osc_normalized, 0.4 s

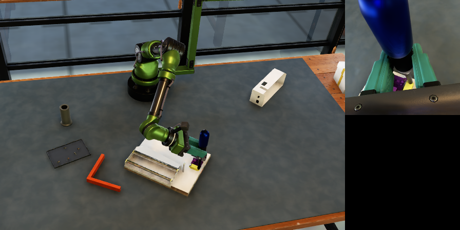R 523 107 132, 15 87 -47, 99 -17 0, 30. Camera 1477 -307 1243, -70 21 -68, 23 97 7

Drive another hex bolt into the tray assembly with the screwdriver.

[0.001, -0.021, -0.001, 0.000, 0.000, 0.000, 0.58]
